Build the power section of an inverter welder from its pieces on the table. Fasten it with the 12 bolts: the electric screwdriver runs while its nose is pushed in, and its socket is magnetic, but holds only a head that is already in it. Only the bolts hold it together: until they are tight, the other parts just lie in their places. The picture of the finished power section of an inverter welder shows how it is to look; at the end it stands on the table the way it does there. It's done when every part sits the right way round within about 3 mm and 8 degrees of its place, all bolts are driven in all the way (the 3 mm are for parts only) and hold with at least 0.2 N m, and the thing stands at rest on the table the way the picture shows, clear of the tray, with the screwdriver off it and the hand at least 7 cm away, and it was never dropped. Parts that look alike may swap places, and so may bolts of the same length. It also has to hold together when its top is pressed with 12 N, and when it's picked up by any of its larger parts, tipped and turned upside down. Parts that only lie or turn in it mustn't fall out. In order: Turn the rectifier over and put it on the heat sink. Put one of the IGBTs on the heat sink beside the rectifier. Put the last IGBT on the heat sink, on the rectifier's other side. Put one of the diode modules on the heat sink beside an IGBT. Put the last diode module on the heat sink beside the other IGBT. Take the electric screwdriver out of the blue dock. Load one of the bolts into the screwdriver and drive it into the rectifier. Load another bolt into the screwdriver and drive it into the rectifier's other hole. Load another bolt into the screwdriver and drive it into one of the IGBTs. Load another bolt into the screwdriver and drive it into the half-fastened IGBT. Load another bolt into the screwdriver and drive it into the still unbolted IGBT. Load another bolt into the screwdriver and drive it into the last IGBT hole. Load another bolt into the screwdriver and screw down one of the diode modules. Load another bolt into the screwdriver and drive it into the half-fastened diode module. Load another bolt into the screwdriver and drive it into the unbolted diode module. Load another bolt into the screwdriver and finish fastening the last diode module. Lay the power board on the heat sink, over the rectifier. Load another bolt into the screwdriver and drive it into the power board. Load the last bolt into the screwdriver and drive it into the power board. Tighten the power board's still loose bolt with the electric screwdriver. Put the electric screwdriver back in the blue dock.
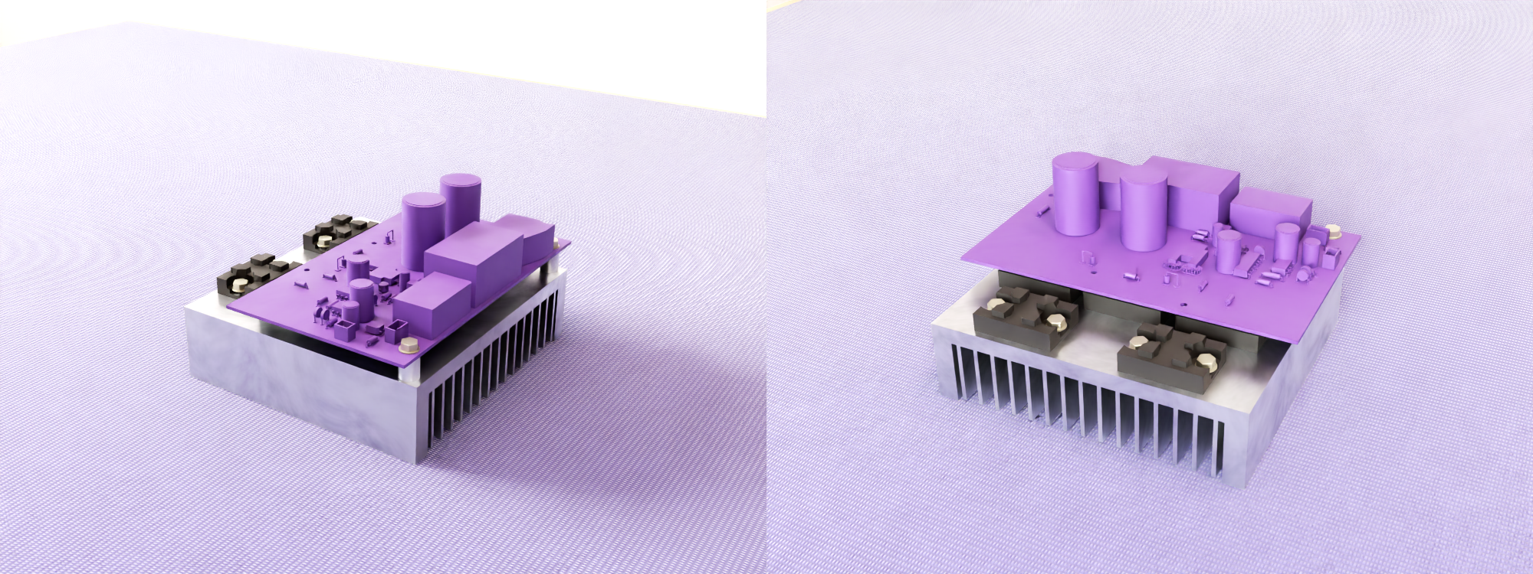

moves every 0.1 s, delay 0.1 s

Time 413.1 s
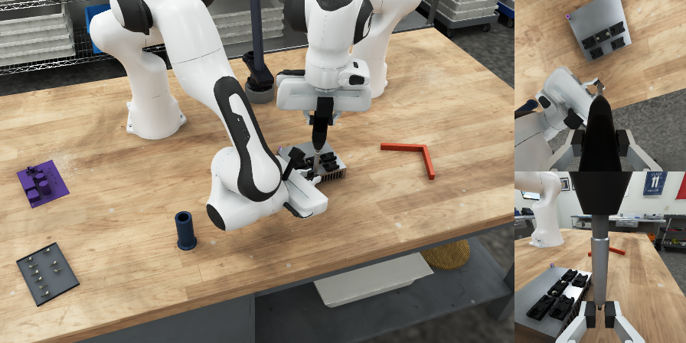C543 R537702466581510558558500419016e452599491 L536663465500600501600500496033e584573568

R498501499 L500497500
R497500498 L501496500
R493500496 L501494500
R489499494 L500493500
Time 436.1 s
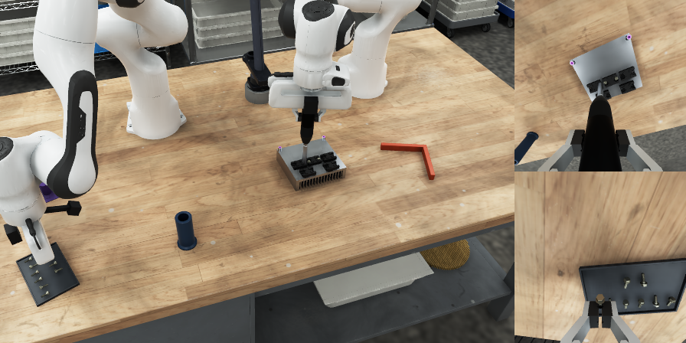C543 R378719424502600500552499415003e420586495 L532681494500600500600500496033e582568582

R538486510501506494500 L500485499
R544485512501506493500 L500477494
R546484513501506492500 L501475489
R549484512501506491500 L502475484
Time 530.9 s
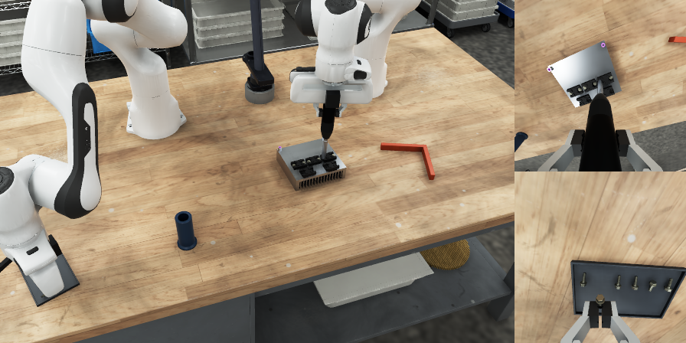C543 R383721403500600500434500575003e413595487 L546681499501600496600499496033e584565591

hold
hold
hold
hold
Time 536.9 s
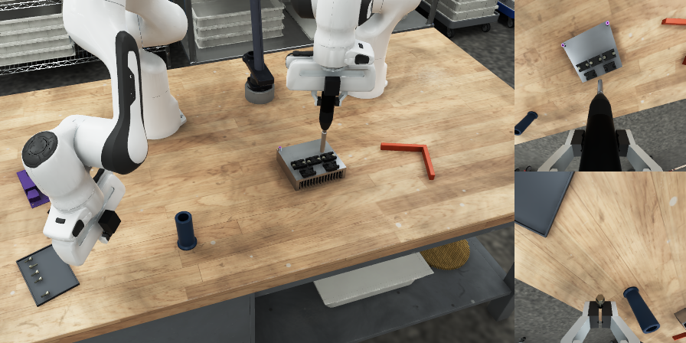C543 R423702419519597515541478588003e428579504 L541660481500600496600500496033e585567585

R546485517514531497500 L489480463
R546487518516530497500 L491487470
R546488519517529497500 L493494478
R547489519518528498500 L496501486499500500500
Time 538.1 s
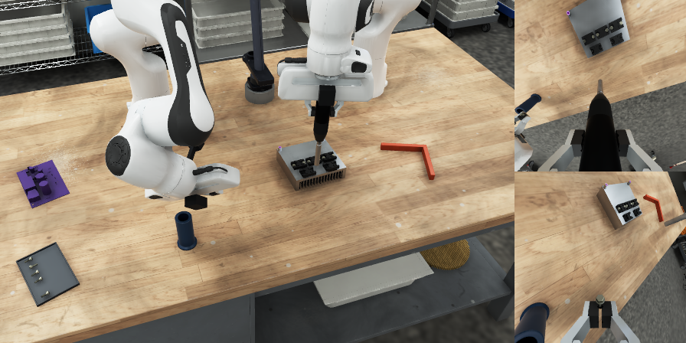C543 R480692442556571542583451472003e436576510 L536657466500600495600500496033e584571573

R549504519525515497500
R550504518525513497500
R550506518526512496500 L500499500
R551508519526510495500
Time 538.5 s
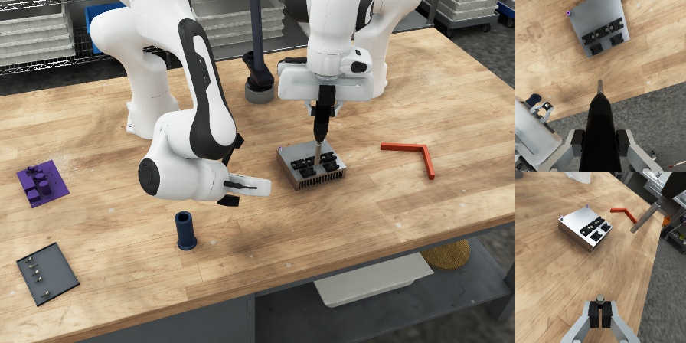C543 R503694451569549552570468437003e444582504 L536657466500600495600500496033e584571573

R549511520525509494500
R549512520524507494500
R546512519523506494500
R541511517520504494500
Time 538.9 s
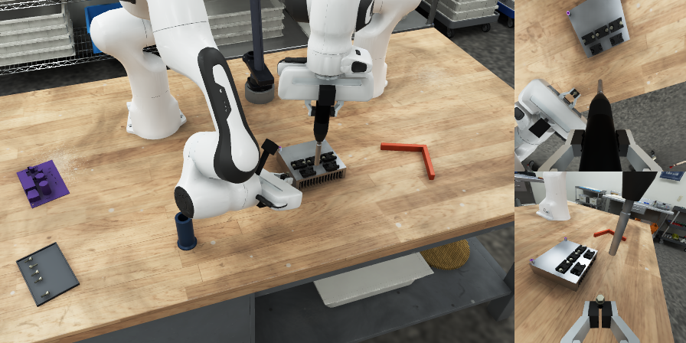C543 R524698460578525558562489422003e450592497 L536657466500600495600500496033e584571573

R534509515515503495500
R527507512510502497500
R519505509506502498500
R511503506e507505500
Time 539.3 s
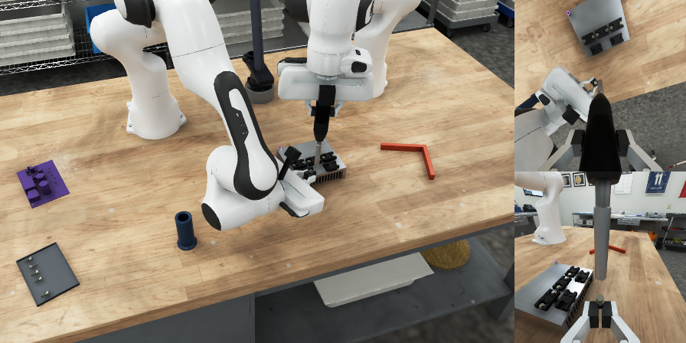C543 R535701465580511559559500419003e454598493 L536657466500600495600500496033e584571573

R506502504501501499500
hold
hold
hold
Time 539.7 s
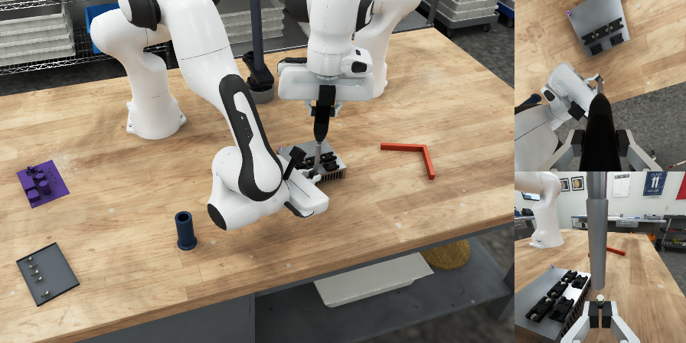C543 R537702466581510558558500419003e456599493 L537657466500600495600500496033e584571573

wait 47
L500501499
L500503499
L499505499
L499506499
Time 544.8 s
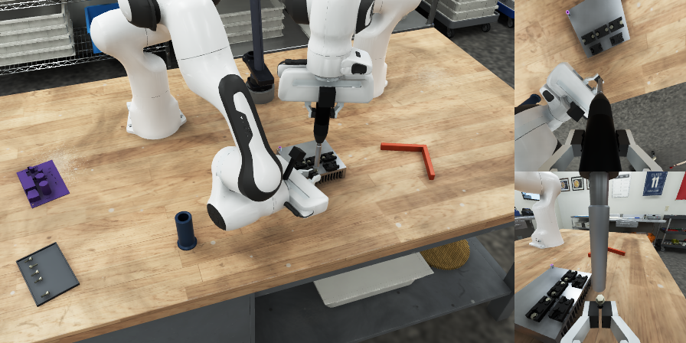C543 R537702466581510558558500419003e456599493 L536658465500600495600500496033e584571572

L500506499
L500506499
L500505500
L500505500
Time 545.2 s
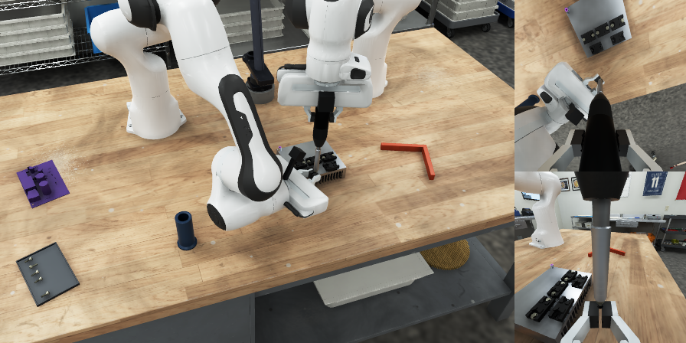C543 R537702466581510558558500419003e456599493 L536661465500600495600500496033e584572571

L500505500
L500506500
L500507500
L500507500
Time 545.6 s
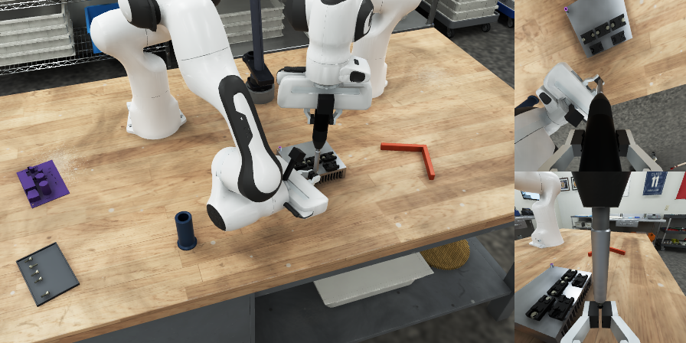C543 R537702466581510558558500419003e456599493 L536662465500600495600500496033e584572570

hold
L500505501
R500498501500500500507
hold
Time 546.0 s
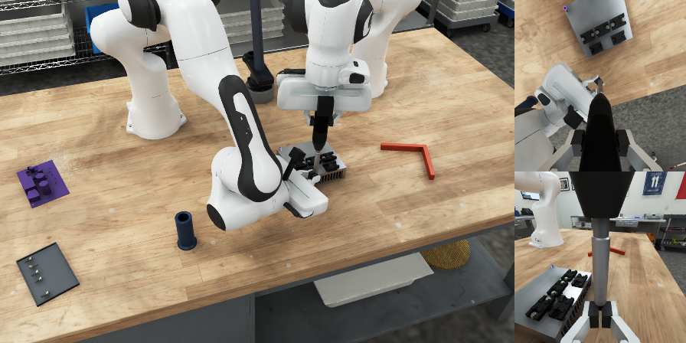C543 R537702466581510558558500419004e456599493 L536663465500600496600500496033e584572570

L500502501
R501498500 L501501501
L500500501
L500499500
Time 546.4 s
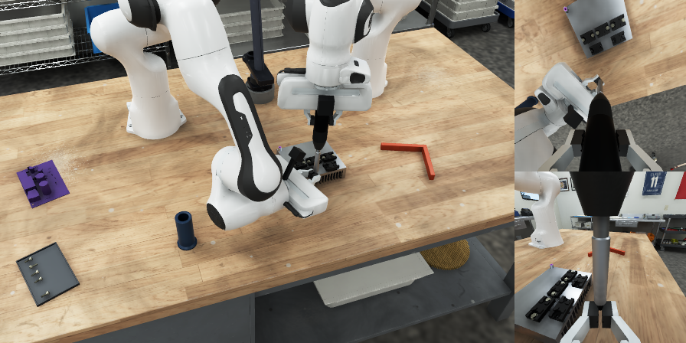C543 R537702466581510558558500419003e456599493 L536662465500600495600500496033e584572570

hold
hold
hold
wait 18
R500499500500500500514
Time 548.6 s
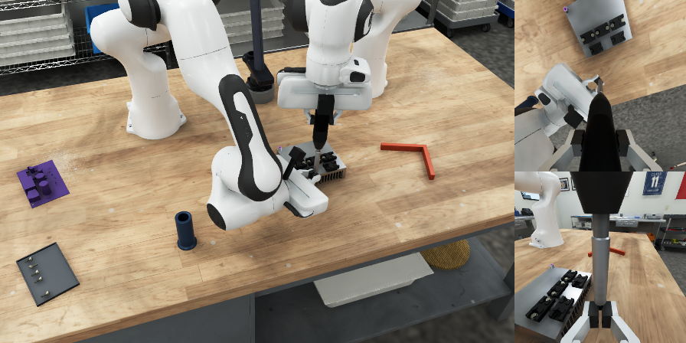C543 R537702466581510558558500419003e456599493 L536662465500600495600500496033e584572570

R500500500500500500513
hold
R500500500
hold
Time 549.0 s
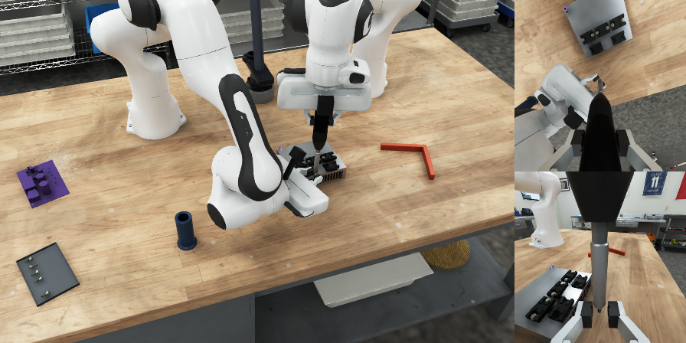C543 R537702466581510558558500419016e456599493 L536663465500600495600500496033e584572570

R498500499 L500497500
R497500498 L500496500
R493499496 L500494501
R490499494 L500492501
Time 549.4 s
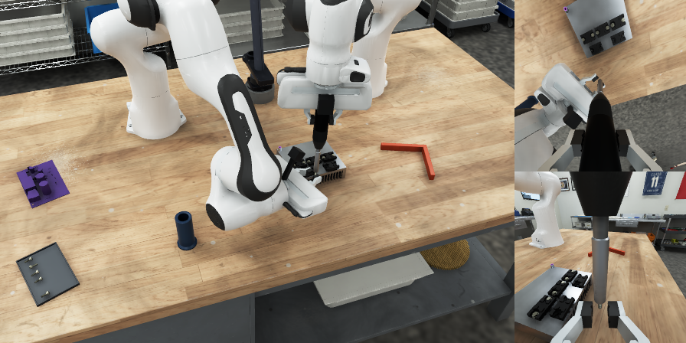C543 R536702465581510558558500419016e455599493 L536661465500600495600500496033e584572571

R484498490499500501500 L500492505
R479497488497499503500 L501495510
R473495487496499504500 L501501518
R469495486495500505497 L501506525
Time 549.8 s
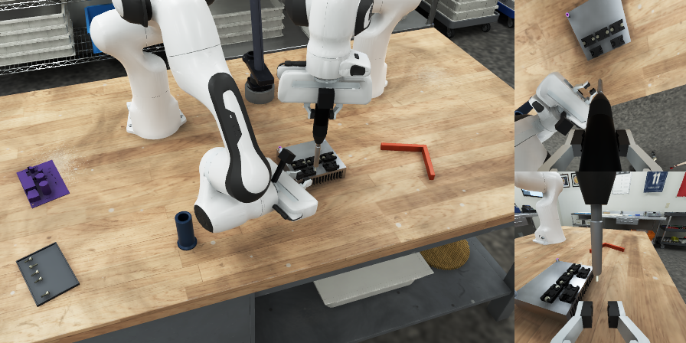C543 R527700461580515558559499419016e452596493 L537660469500600495600500496033e584570575

R465496486494500507500 L502512531
R461495486493499508497 L503516533
R458495484493499509500 L503519530
R456496483492499509500 L501520523
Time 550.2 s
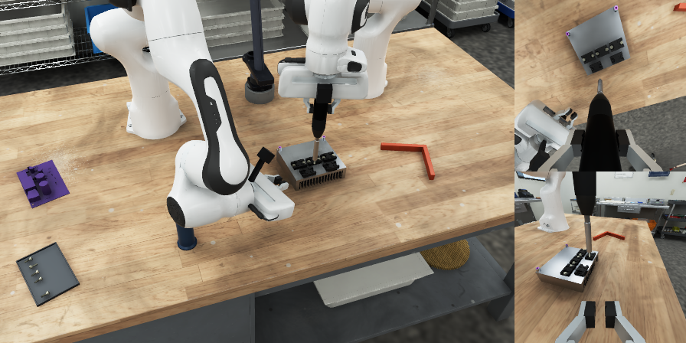C543 R511699454578529556559498419010e446590496 L537667482499600495600500496033e584567583

R456496484491499510500 L500519515500500499500
R454496484491499510500 L500517508
R453495484492499510500 L500513503500500500500
R453497483492499510503 L500509500
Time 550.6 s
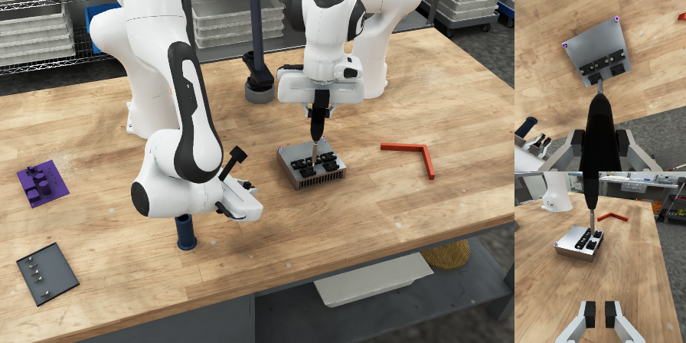C543 R495697448573544553560496420010e442585499 L538673486500600495600499496033e584567584

R453498482491499511500e492491509 L500505500
R451498481491499511500 L501502500
R451499481491499510497
R451501481491499510500 L500500500
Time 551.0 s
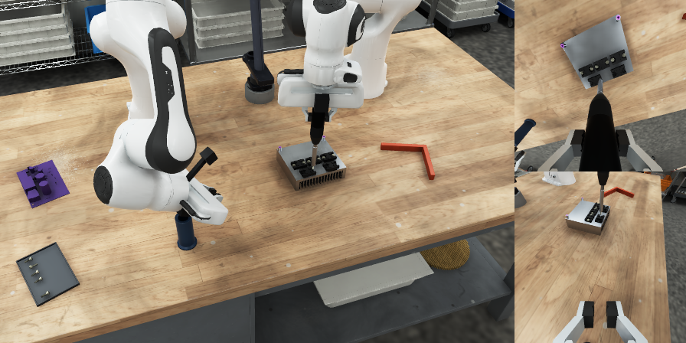C543 R472696440564562546561495421013e437581503 L538676486500600495600500496033e584568582

R452502482492498511500
R452502482492499511500
R452504482491499511500
R451505482491499511500
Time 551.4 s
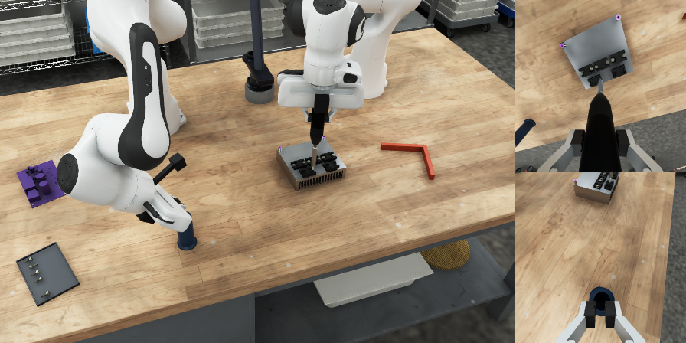C543 R452697432554575538563495422010e433580504 L538676486500600495600500496033e584568582

R452506482492498511500
R451507481492499511503
R452509482491499511500
R452510483491499511500e500505494
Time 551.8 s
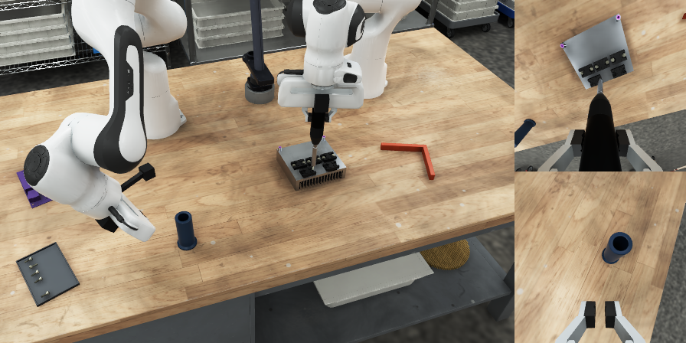C543 R431700425541586529565495424013e431581502 L538676486500600495600500496033e584568582

R453512484492498511497
R453512483492498511500
R452512482491499511500
R451514481491499511500
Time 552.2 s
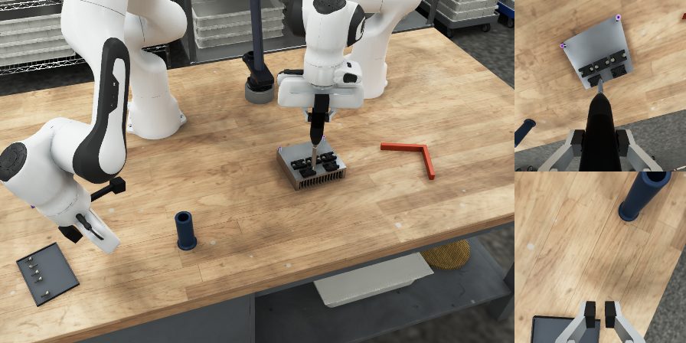C543 R411704418527594520567496426010e430584498 L538676486500600495600500496033e584568582

R451515481492499511500
R452516481492498511500
R453516481492499511500
R456518482492499510503
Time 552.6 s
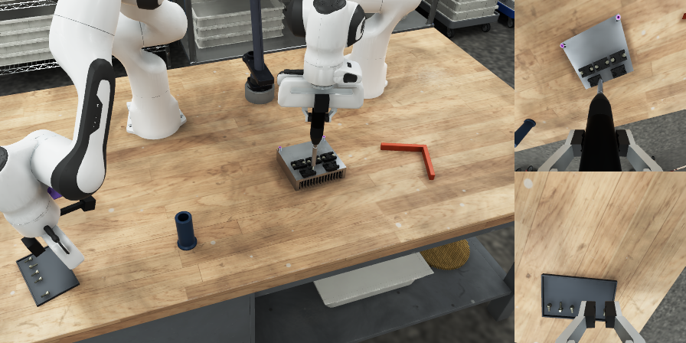C543 R391710410512599509569498428010e428590491 L538676486500600495600500496033e584568582

R460519484493499509500
R467520487494499508500
R477519490495499506497
R485517494497500504500
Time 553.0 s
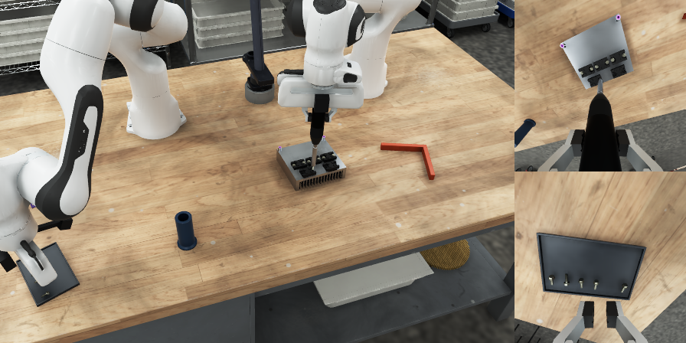C543 R377718405502600502571500429013e426597485 L538676486500600495600500496033e584568582

R493513497498500502500
R498509499
R500505500
hold
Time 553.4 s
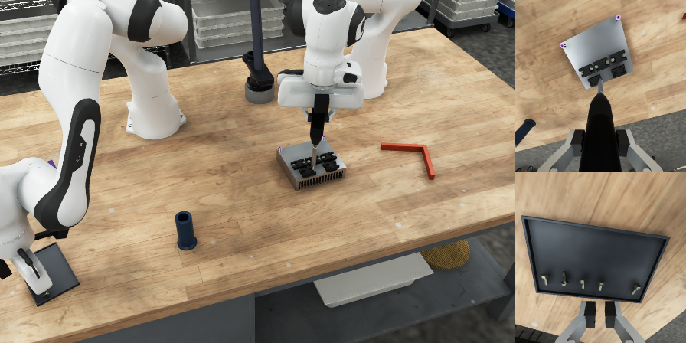C543 R375722404500600500571500429010e425600483 L538676486500600495600500496033e584568582

hold
R500500499500500500503
hold
R500500500
R500500500500500500497
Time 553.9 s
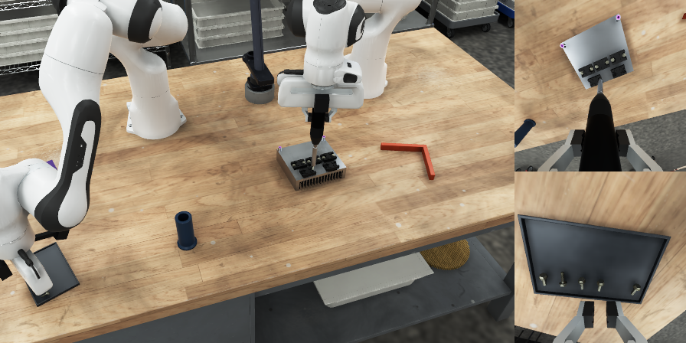C543 R375722404500600500571500429013e425600483 L538676486500600495600500496033e584568582

hold
hold
hold
hold
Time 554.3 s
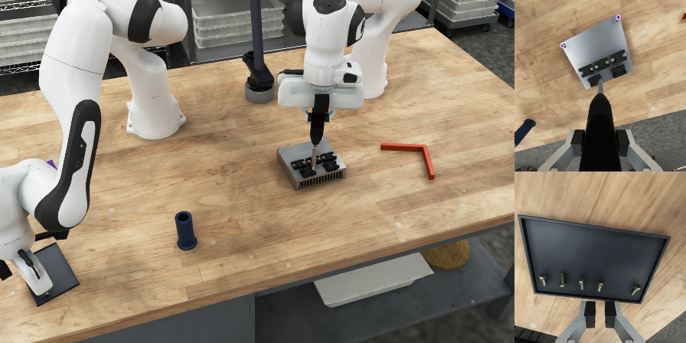C543 R375722404500600500571500429010e425600483 L538676486500600495600500496033e584568582

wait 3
R500500500500500500503
hold
R500500500500500500497
hold
hold
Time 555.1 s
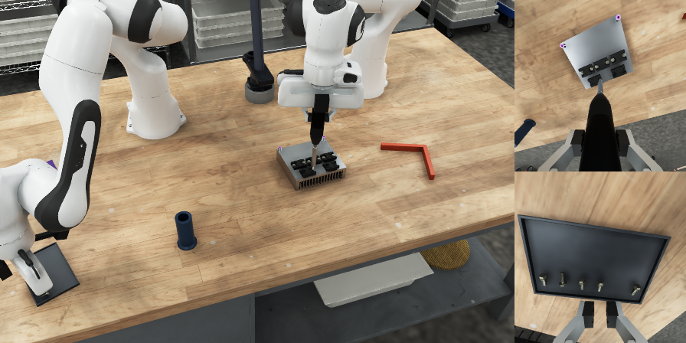C543 R375722404500600500571500429009e425600483 L538676486500600495600500496033e584568582

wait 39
R500501501501501501500
R500503501503504503500 L500499499
R500506500505507505500 L500500499
R500509500507509506500e516516492 L500501500
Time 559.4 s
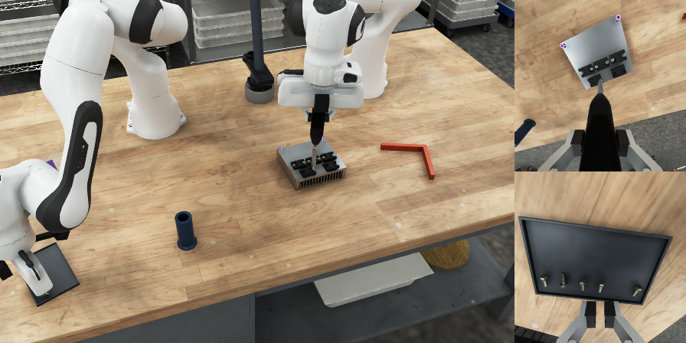C543 R375723404497600503568504427009e427602482 L538676486500600495600500496033e584568582

R499510501507508505500 L500502500
R500509500504505503500 L501502500
R499506500502503502500 L501502500
L500502500
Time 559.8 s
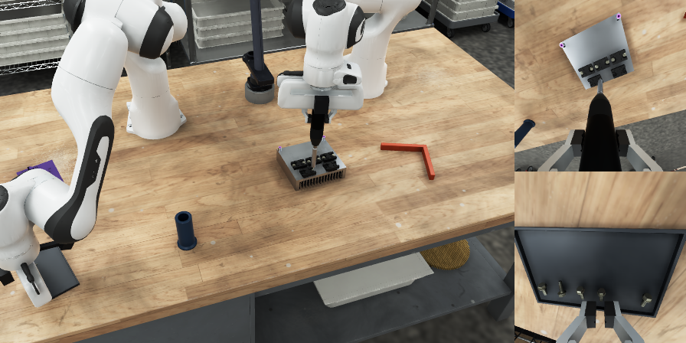C543 R375727404492599511560513421009e431607479 L538677486500600495600500496033e584568581

R501502500500500500500 L500503499
L500503500
L500503500
R500500499 L500501500499500500500
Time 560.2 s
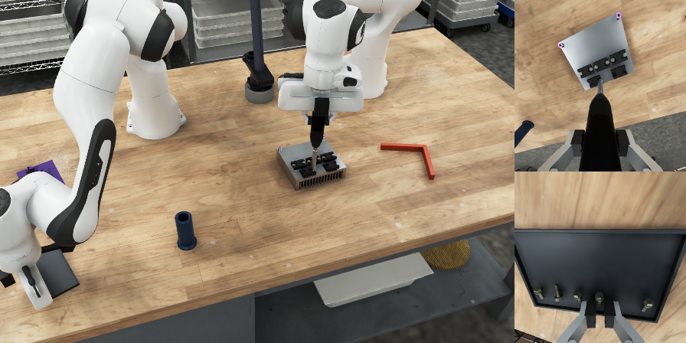C543 R375727404492599511559514421009e431608479 L538678486500600495600500496033e584568580

R501501499499500500500 L500501500
R501501498498500499500
R501500498496501497500
R502501499494502495500
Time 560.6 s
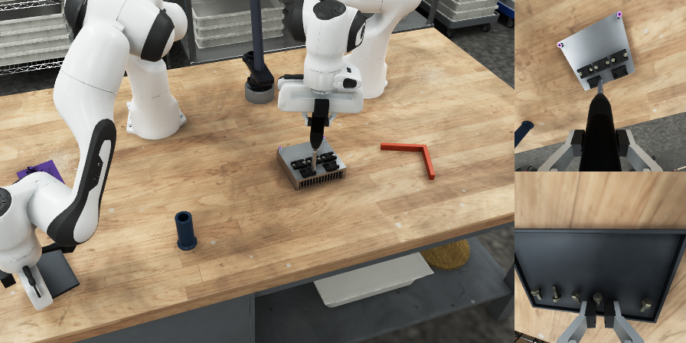C543 R375728403493599509559512420009e430607479 L538679486500600495600500496033e584568580

R501501500493502495500
R501501500494501496500
hold
R500500500499500499500
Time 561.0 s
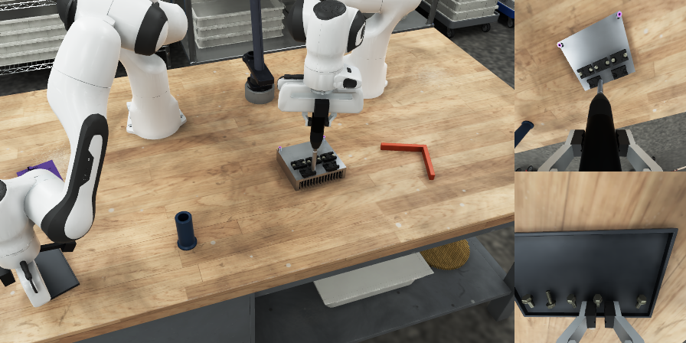C543 R376728403499600501558502419009e427605480 L538679486500600494600500496033e584568580

hold
hold
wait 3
R500501500 L500500500
L500502500
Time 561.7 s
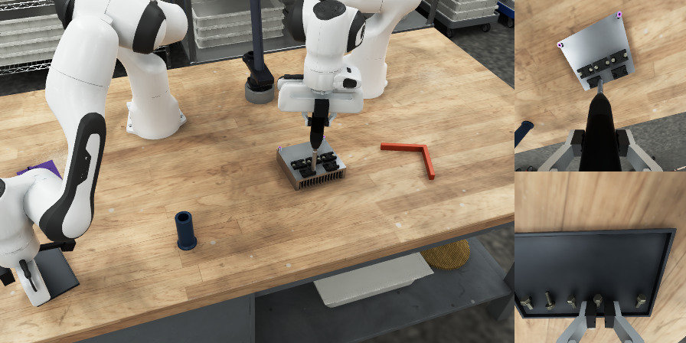C543 R376728403500600500558500419009e427605480 L538679486500600495600500496033e584568580

L500505500
R500500500500500500497 L500506500
L500506500
L500505500
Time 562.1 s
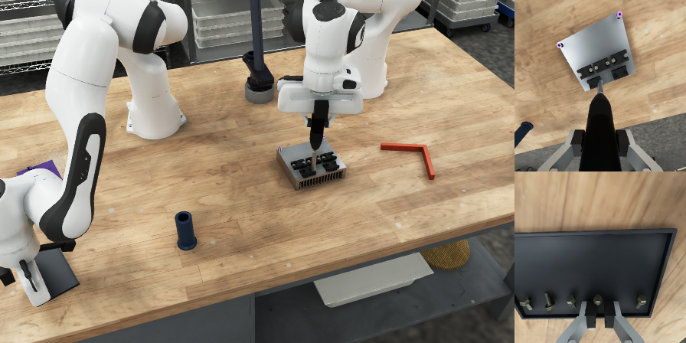C543 R376728403500600500558500419009e427605480 L538680486500600495600500496033e584569579

R500500500500500500497
hold
L500505500
R500500500500500500507
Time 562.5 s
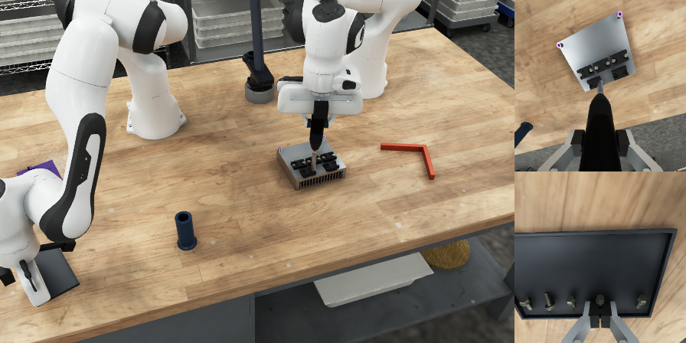C543 R376728403500600500558500419002e427605480 L538680486500600495600500496033e584569579

hold
hold
hold
L500505500
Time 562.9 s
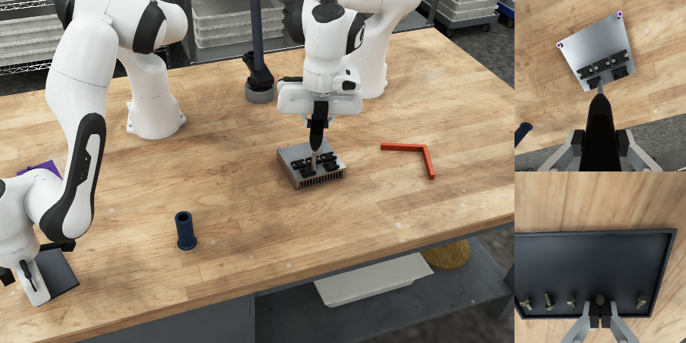C543 R376728403500600500558500419002e427605480 L538680486500600495600500496033e584569579

R500498500
R500495500 L500505500
R500490500
R500488500
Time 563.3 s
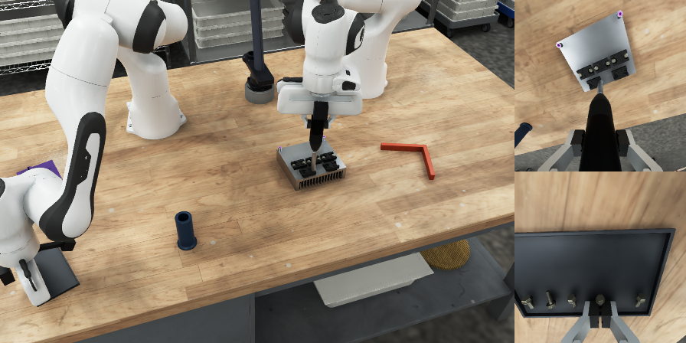C543 R376727403500600500558500419002e427604481 L537681486500600495600499496033e584569578

R500486500 L500505500
R500489501
R500491500500500500507
R500495500
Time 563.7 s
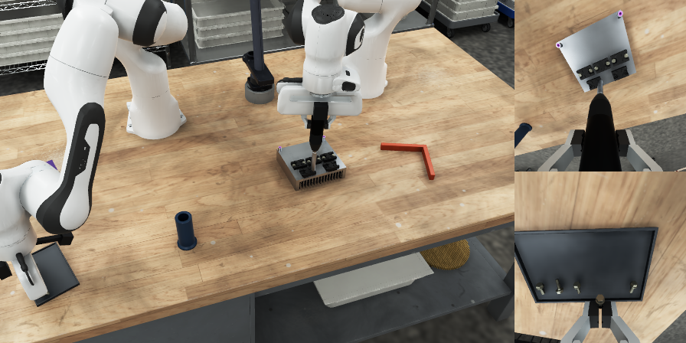C543 R376722403500600500558500419003e427601483 L537681486500600495600499496033e584569578

hold
hold
hold
hold
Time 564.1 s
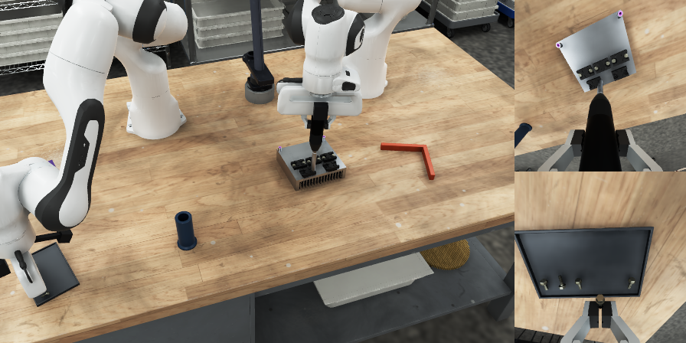C543 R376721403500600500558500419003e427600483 L537681486500600495600499496033e584569578

hold
hold
hold
hold
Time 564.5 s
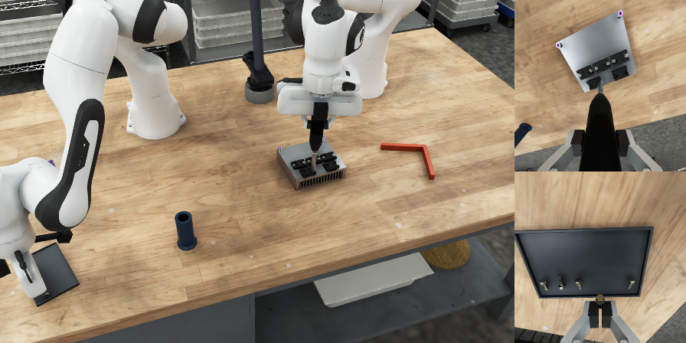C543 R376721403500600500558500419003e427600483 L537681486500600495600499496033e584569578

hold
hold
hold
hold
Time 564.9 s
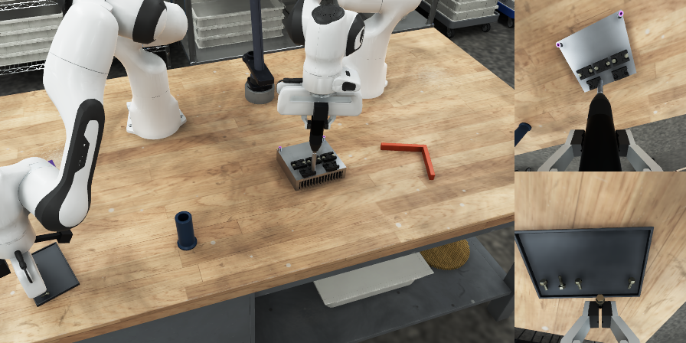C543 R376721403500600500558500419003e427600483 L538681486500600495600500496034e584569578

hold
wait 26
R502499501 L500503500
R506496502500501499500 L500501501
R513491505501501497500 L500499501
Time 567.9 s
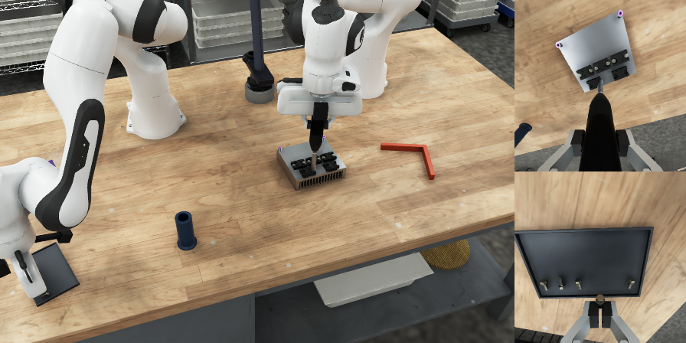C543 R377721403500600500558500418003e428600484 L538681486500600495600500496034e584569578

R521487508502501494500 L500497501
R529483511503501492500 L500493500
R537481514504502491500 L500486499
R543480516504502489500 L500480497
